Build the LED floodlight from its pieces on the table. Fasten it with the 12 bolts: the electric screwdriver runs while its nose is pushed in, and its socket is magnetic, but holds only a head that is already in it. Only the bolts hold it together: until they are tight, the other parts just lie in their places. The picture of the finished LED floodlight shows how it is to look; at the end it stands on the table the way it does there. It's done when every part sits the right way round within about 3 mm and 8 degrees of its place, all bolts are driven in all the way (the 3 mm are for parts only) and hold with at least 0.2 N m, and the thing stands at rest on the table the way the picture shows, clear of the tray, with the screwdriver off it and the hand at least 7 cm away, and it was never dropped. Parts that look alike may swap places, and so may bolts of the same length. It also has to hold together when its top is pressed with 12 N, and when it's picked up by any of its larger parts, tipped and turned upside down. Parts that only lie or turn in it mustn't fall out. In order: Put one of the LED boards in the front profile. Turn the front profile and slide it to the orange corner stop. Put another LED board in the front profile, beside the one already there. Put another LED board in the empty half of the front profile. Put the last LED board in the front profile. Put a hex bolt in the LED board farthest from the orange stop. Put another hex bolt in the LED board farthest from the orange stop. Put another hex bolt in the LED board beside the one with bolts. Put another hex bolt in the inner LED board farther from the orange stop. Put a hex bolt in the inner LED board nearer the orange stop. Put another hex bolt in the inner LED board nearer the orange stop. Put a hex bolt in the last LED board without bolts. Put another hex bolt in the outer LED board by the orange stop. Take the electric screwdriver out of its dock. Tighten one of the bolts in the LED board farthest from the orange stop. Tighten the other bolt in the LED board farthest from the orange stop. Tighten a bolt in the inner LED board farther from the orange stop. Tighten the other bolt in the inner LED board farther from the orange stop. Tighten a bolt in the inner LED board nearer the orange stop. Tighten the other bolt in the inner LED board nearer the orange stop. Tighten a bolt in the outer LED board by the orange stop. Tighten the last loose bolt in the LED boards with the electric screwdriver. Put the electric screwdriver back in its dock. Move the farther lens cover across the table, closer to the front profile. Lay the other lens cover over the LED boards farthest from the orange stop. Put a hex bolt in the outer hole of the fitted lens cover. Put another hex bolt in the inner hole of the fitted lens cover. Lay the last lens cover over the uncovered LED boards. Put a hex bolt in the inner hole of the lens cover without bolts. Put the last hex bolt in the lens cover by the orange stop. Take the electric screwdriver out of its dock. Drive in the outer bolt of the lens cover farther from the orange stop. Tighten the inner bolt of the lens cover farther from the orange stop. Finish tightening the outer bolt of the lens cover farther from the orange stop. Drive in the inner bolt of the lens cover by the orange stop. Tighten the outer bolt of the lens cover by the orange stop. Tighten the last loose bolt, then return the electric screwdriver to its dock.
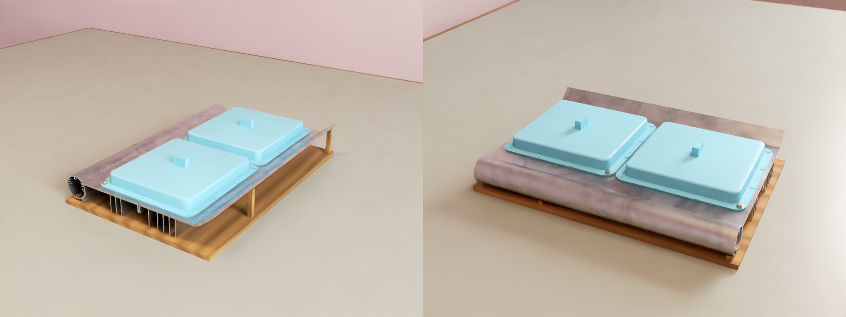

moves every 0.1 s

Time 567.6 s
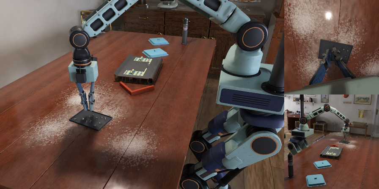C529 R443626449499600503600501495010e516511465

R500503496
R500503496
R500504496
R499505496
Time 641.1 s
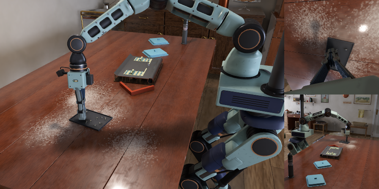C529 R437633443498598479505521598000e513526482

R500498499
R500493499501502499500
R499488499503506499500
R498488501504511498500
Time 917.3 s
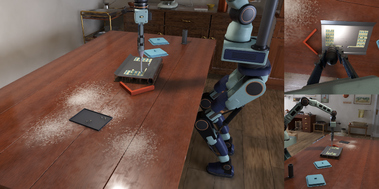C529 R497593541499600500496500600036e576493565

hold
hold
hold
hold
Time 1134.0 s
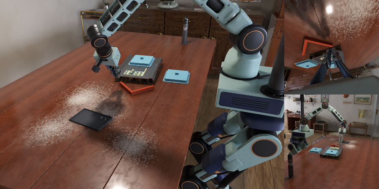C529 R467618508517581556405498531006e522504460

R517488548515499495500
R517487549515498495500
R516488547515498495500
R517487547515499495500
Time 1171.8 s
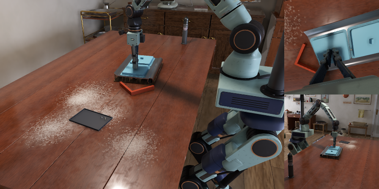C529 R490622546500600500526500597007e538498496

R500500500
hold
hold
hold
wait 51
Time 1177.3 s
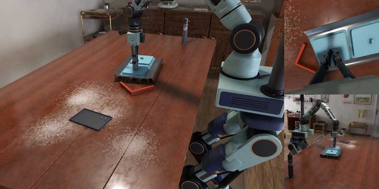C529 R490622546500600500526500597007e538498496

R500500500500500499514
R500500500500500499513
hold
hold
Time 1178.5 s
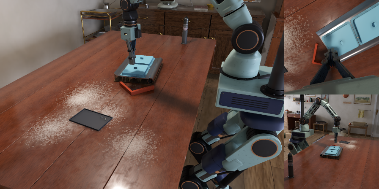C529 R485611531502600502554497584000e539491484

R485497451503529498500
R486499452503529499500
R487501453503530499500
R487503454503530499500
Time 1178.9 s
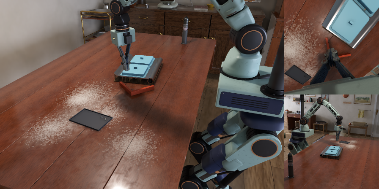C529 R479611512505600505582493557000e535490469

R488504453503530499500
R487505453504530499500
R486507453504529500500
R486508453504529500500
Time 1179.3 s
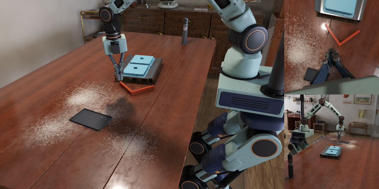C529 R472613489509599507599490510000e531494455

R486507454504529500500
R486509454505529501500
R486511455505529501500
R486513454505529501500e492524464
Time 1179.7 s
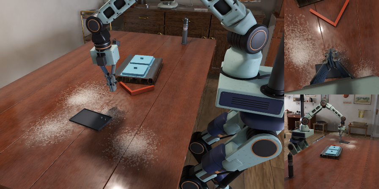C529 R465617470512599510594492466000e527501440

R487514455506528501500
R488517456506528502500
R489520461505526502500
R492522470504520502500
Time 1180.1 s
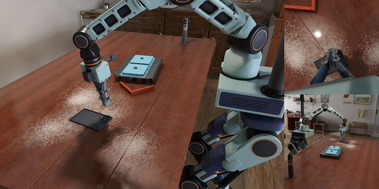C529 R459625452515598513573498432000e524512426

R495521480503513501500
R497516490501507501500
R499512497
R500509499
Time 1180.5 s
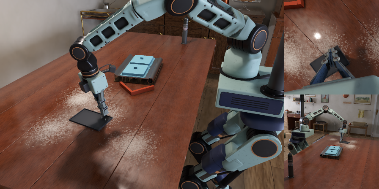C529 R458632448516598514566500425000e521519423

R500506500
R500503500
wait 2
R500500500
hold
R500500499
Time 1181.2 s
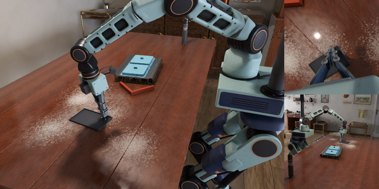C529 R458633448516598514566500425000e521520423

R498500498
R497500497
R497501497
R497501497
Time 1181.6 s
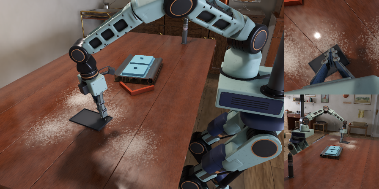C529 R457633446516598514566500425000e521521422

R496500496
hold
R499501499
hold
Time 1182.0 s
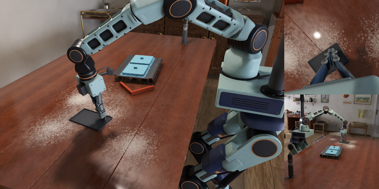C529 R456633445516598514566500425000e520522422

hold
hold
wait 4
R500499500
R501495501499497500500
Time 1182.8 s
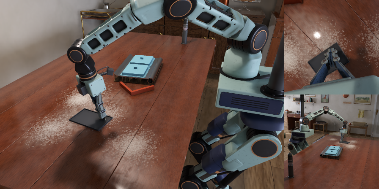C529 R456633445516598514566500425000e520521422

R501490502498493500500
R500490502497489501500
R500504499501503500500
hold
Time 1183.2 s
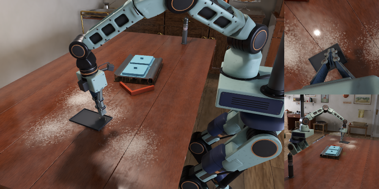C529 R456631446514598513570499429000e521519423

hold
hold
hold
hold
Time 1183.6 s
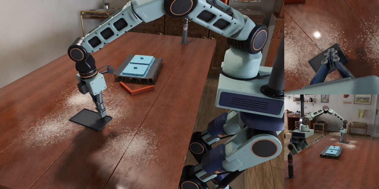C529 R456632446515598513568499427000e521520423

hold
hold
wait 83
R499498500499497500500
R498494501497491501500
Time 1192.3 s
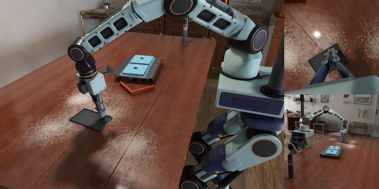C529 R456632446515598513569499428000e521520423

R498491502496484501500
R498490502494475502500
R497490502493469503500
R497490503493467504500
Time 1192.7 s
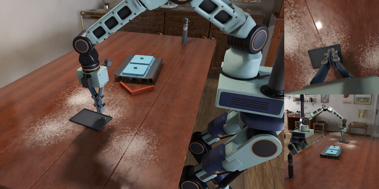C529 R455628446508599509590497456000e523512428

R497493502494469504514
R497496501496475503510
R498499501497483502500
R499500500499492501500
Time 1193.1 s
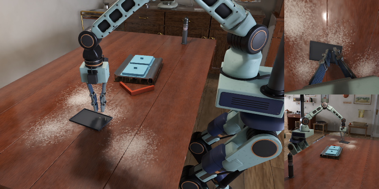C529 R454626447500600503600500495014e525506434

R500500500
R500500500500500500500
hold
hold
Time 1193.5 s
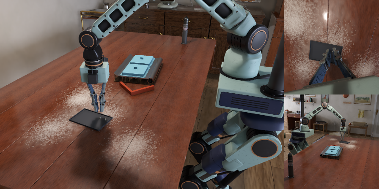C529 R454626447500600504600500495010e525506434

hold
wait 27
R500501499
R501502497
R501503495
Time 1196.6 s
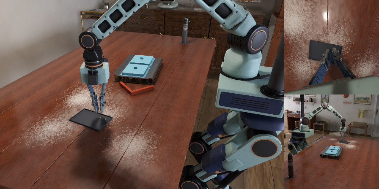C529 R454627446500600504600500495010e525506434

R500504495
R500504496
R500504496500499500500
R500503496
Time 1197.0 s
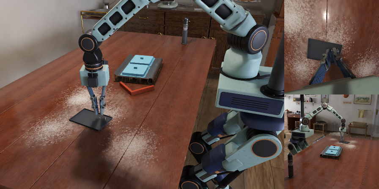C529 R454628445500600504600500496010e525507433

R499503496
R500504496
R500504496
R499504496
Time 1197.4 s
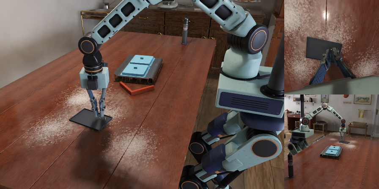C529 R454630443500600504600500496010e524508432

R499504497
R500504497
R500504497
R500505498
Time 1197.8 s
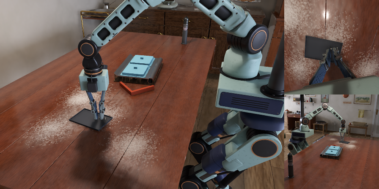C529 R454632442500600504600500496010e524509432

R500505499
R500505500
R500505500
R500505500
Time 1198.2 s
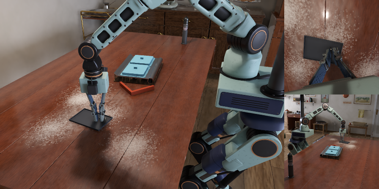C529 R454634441500600504600500496010e523510431

R500505500
hold
R500500500
hold
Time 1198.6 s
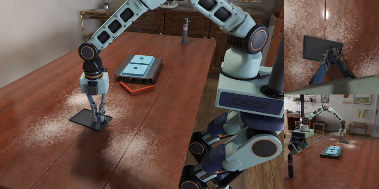C529 R454634441500600503600500496010e523510432

hold
hold
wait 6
R500500500500500500495
R500500500500500500495
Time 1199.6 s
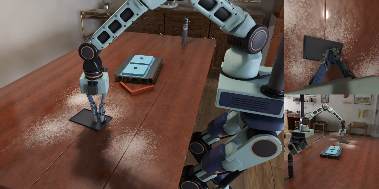C529 R454634441500600504600500496010e523510431

R500500500500500500490
hold
hold
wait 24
R500499500
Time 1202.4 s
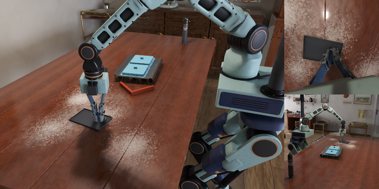C529 R454634441500600504600500496006e523510431

R500492501
R502483504499501499500
R508479516497504496500
R515481530495506493500
